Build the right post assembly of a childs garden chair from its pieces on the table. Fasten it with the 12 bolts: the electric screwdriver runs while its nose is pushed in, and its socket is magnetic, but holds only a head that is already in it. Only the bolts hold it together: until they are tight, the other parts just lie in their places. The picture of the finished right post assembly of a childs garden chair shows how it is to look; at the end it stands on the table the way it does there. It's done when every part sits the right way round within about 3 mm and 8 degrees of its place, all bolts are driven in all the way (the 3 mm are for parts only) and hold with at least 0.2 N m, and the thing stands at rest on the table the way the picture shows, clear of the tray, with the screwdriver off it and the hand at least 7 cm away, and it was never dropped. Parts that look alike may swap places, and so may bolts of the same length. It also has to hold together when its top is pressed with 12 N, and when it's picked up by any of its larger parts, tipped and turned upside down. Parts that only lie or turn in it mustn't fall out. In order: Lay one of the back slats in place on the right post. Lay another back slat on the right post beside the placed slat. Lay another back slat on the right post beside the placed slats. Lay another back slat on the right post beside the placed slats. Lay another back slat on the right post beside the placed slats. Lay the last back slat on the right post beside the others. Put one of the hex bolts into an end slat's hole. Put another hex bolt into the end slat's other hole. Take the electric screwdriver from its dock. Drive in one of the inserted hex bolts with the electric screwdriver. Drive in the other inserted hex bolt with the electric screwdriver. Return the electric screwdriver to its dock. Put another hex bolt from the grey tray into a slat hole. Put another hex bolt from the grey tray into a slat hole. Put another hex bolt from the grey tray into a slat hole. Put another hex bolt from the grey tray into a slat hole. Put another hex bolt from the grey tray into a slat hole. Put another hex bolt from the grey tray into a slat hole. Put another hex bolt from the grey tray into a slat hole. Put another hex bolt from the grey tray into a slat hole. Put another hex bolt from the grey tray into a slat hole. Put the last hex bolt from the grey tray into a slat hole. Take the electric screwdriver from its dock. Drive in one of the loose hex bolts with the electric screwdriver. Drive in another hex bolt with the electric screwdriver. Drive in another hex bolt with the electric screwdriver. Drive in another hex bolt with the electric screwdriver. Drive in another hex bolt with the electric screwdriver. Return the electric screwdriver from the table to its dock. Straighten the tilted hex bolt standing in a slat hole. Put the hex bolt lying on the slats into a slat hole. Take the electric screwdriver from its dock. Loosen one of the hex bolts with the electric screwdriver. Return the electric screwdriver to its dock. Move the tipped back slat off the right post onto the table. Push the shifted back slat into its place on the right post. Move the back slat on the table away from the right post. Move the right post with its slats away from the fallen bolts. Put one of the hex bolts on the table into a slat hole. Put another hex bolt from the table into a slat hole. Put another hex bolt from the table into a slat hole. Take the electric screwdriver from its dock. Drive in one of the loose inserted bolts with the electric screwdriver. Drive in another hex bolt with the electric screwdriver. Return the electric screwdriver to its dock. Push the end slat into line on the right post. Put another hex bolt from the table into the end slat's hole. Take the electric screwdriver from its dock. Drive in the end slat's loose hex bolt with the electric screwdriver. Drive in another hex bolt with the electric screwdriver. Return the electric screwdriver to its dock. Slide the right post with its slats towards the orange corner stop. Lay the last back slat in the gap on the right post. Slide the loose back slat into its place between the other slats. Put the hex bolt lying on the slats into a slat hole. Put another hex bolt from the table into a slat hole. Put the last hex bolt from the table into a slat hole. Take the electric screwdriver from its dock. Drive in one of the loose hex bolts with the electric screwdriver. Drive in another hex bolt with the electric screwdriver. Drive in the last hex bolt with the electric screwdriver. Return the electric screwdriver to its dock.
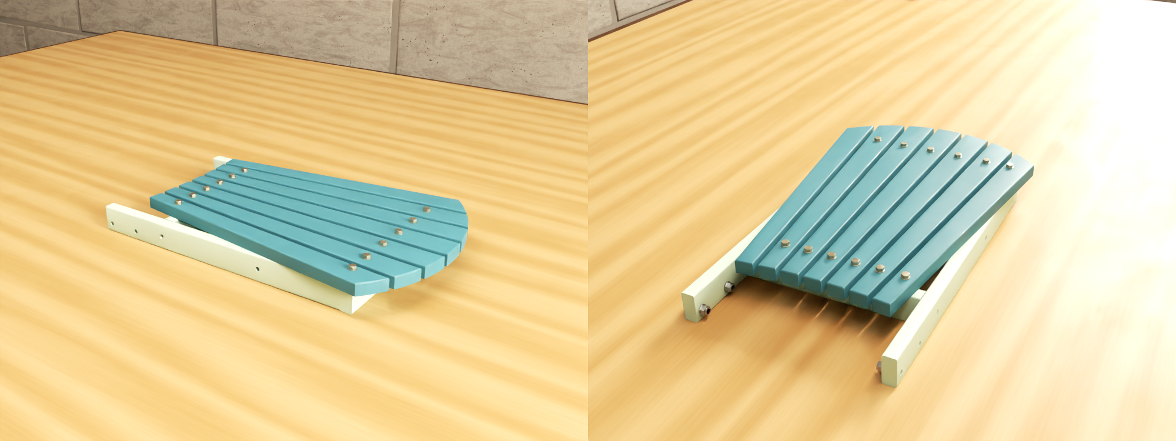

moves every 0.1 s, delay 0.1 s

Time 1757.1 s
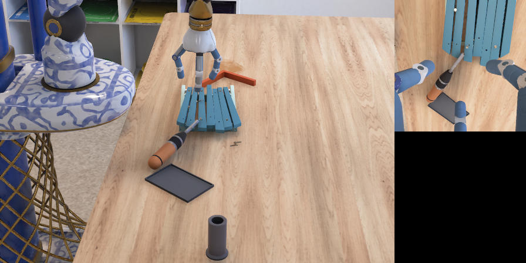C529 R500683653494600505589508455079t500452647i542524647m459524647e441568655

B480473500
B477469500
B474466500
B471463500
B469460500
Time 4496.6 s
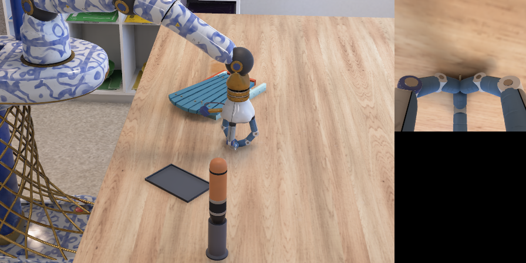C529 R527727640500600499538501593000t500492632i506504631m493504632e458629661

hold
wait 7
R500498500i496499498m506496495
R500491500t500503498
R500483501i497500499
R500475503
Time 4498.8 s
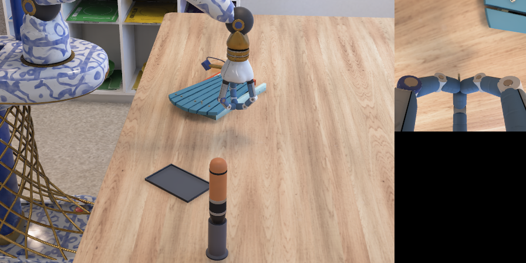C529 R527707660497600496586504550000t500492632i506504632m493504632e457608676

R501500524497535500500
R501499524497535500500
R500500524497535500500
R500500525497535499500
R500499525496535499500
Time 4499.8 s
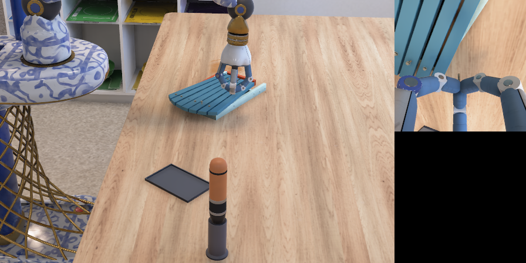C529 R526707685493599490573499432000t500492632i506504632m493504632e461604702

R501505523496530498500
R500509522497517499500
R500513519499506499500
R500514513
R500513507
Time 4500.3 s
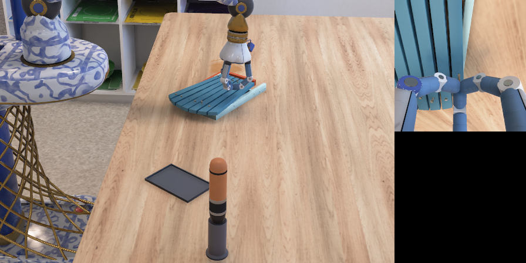C529 R526712696492599489545494411000t500492632i506504632m493504632e463606710

R500508503i500499500
hold
hold
hold
hold
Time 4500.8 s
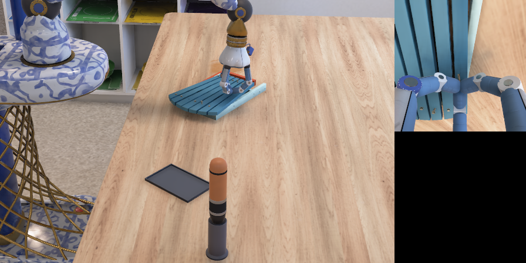C529 R526715697492599489546494411000t500492632i506504632m493504632e463607710

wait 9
Rm506498495
hold
hold
hold
R498502502500503500500
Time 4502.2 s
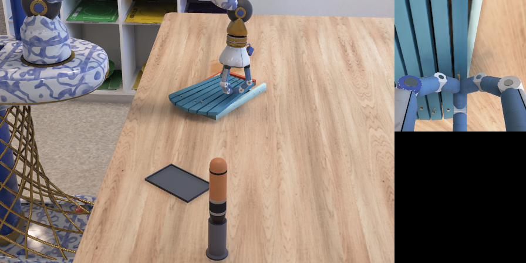C529 R526715697492599489546494411000t500492632i506504631m493504632e463607710

R496505503499507499500
R496506504499506499500
R497505503
R498504502
hold
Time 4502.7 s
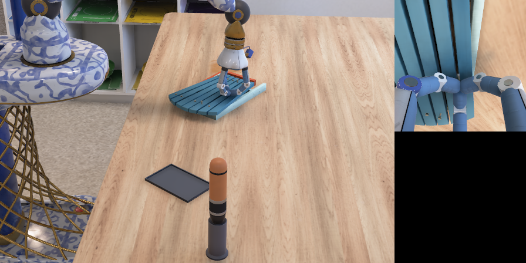C529 R524717698492599488539492408000t500492632i506504631m493504632e463607712

R499501501
Rm505498496
Rt500501499m502499498
Rt500499500i501500500m499500500
Ri501501500m499501500
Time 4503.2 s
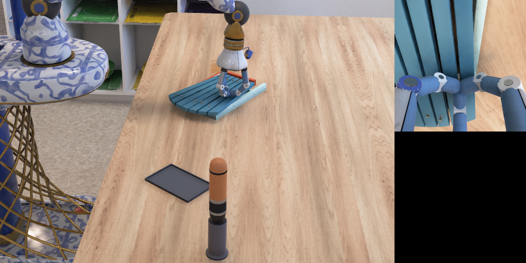C529 R524717699492599488539492408001t500491632i507504632m492504632e463608712

Rt500498500i502501500m498501500
Rt500497500i502502500m498502500
Rt500496500i504502500m497502500
hold
Ri503502501m498501501
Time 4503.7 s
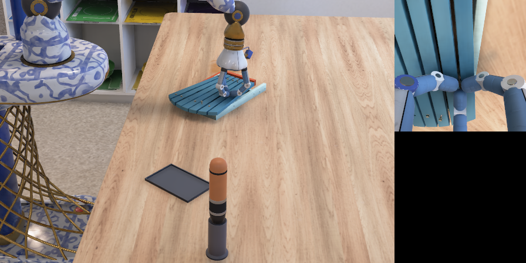C529 R524717699492599488539492408009t500487632i510506631m489506632e463608712

Rt500499501
R500500500501500500500m499501501
R501500501505500496500
R501500501511500492500
R500499500510500493500
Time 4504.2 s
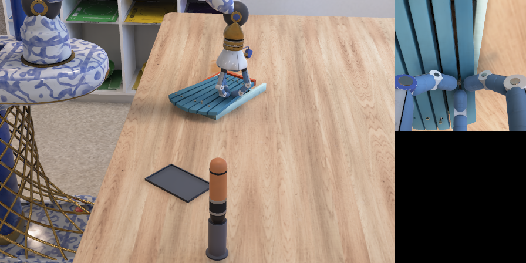C529 R524718699497600496539497408012t500486633i512507632m488507633e462605708

hold
hold
hold
R499499499
hold
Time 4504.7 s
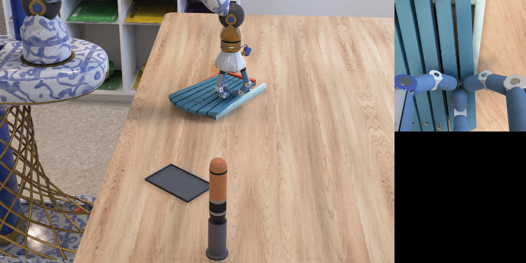C529 R524717699499600500539501408012t500486633i512507632m488507633e461604705

R500500500
R500501500
R500501500
R500501500
R500501500
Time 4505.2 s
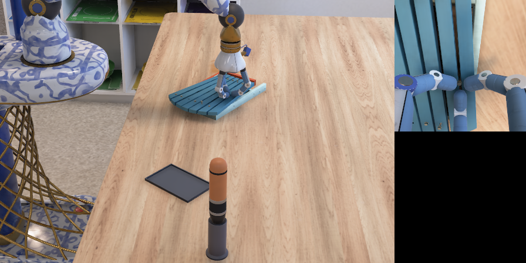C529 R524718699499600500539501408012t500486633i512507632m488507633e462604705

R500501500
hold
R500501500
hold
hold
R500500500
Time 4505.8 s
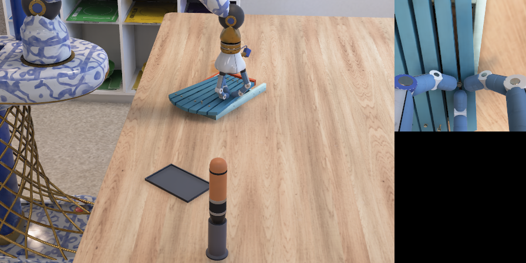C529 R524719699499600500539501408012t500486633i512507632m488507633e462605705

R500501500
hold
R500500500
hold
Rt500499500
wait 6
Rm499500500
hold
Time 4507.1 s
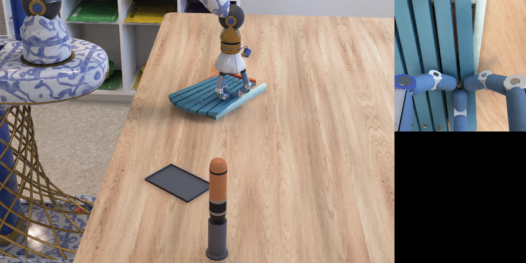C529 R524719699499600500539501408012t500485633i512507632m488507633e462605705

hold
hold
hold
Rt500501500
hold
hold
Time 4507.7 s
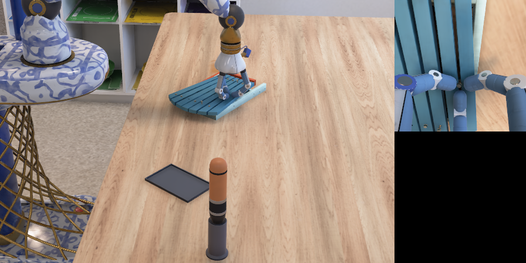C529 R524719699499600500539501408012t500486633i512507632m487507633e462605705

hold
Rt500499500
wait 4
R499499500
R499499500500503499500
R499499500500513499500
R500500500500523500500
R500500500501529500500
R500500499500525500500
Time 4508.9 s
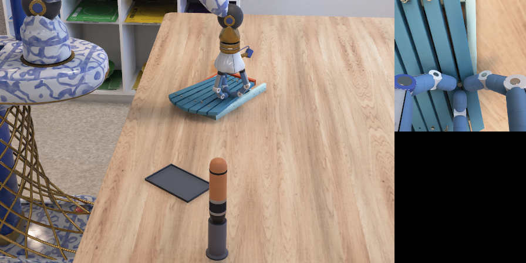C529 R524718699500600501523500403013t500485633i512507632m487507633e462604707

R500500500500499500500
R500500500500471500500
R500500499500457500500
R500500500500454500500
R500500501500453500500
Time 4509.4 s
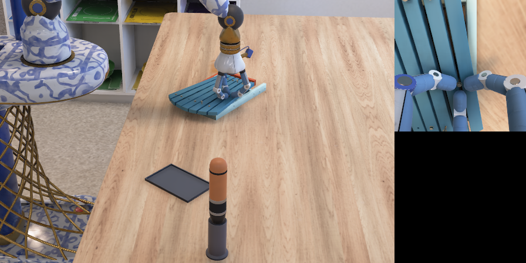C529 R524719699500600501537501407013t500485633i512507632m487507633e462604706

R500499500500460500500
R500499500500493500500
R500500500500526500500
R500500500500534500500
R500500500500525500500
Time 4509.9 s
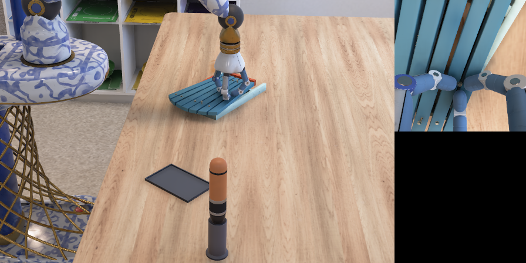C529 R524718699500600500565501424013t500485633i512507632m487507633e461604703

R500500500500513500500
R500500500500505500500
hold
hold
Rt500503500i498499500m503499500
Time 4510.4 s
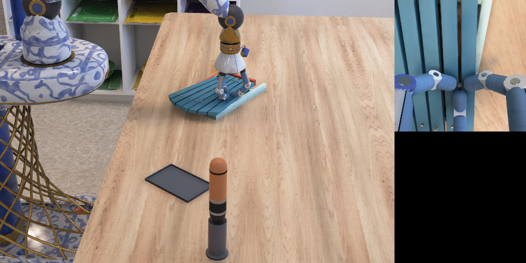C529 R524719699500600501545501411013t500485633i512507632m487507633e462604705

Rt500505500i496497500m505498500
Rt500505500
Rt500505500i496497500m505497500
Rt500505500i496498500m504497500
Rt500505500i496498500m504497500
Rt500501498i498499498m502499498
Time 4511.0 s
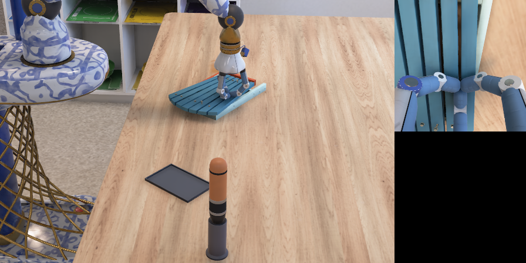C529 R524718699500600501545501411001t500492634i508504633m493504634e462604705

Rt500503496i495497495m505497495
Rt500505495i493496493m508495493
hold
hold
hold
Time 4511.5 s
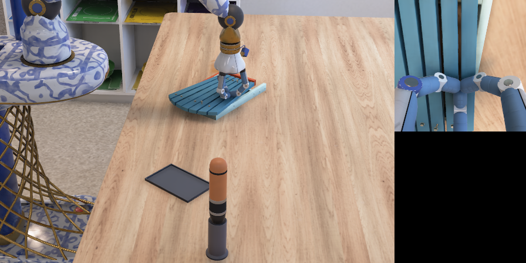C529 R524718699500600501545501411000t500492632i507504632m493504633e462604705

R500500500
R500497500
R500495500
R499491500
R499489500
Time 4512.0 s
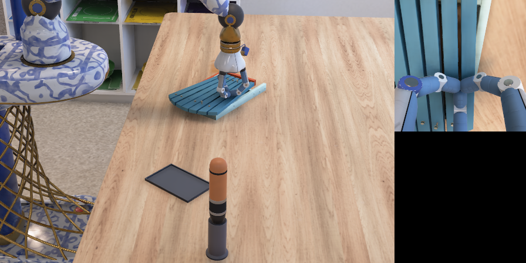C529 R524717699500600501545501411000t500492632i507504632m493504633e461604705

R500488500
R499488500
R495488499
R490489499500501500500
R481493497500503500500
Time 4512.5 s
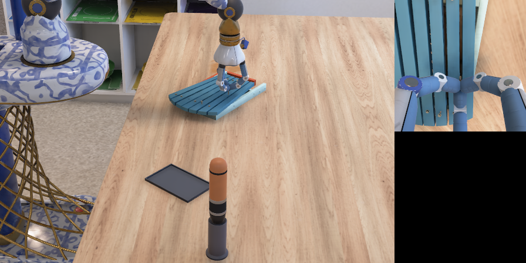C529 R523711699500600501545500411000t500492632i507504632m493504633e458598705

R472497496500504500500
R466499495500504500500
R464500495500504501500
R465500496500504501500
R468500496500504501500
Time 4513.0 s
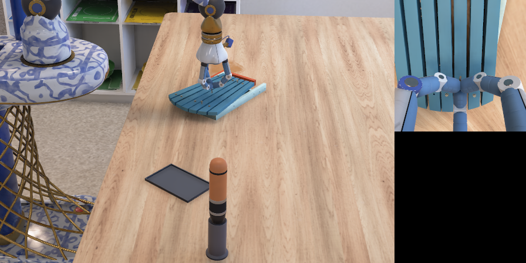C529 R507710696500600500539500408000t500492632i507504632m493504633e450589705

R472500496501504501500i494496496
R475500496501503501500
R480500497500502500500t500506496
R483501498500502500500
R489504499
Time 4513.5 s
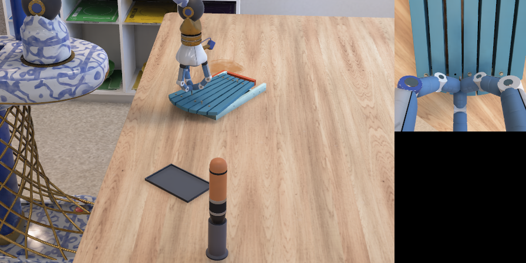C529 R495710694501600501534501406000t500492632i507504632m493504633e445584703

R494506499
R498505500
hold
hold
hold
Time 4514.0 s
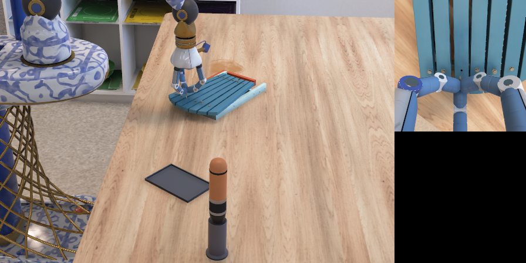C529 R492712693500600501533501406000t500492632i507504632m493504633e445584703

hold
hold
hold
hold
hold
hold
hold
hold
hold
hold
hold
hold
hold
hold
hold
hold
hold
hold
hold
hold
hold
hold
hold
hold
hold
hold
hold
hold
hold
hold
hold
hold
hold
hold
hold
hold
hold
hold
hold
hold
hold
hold
hold
Rm508496494
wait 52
R502500501
R503502502
R504503503
R503502502i495496496
R502502501
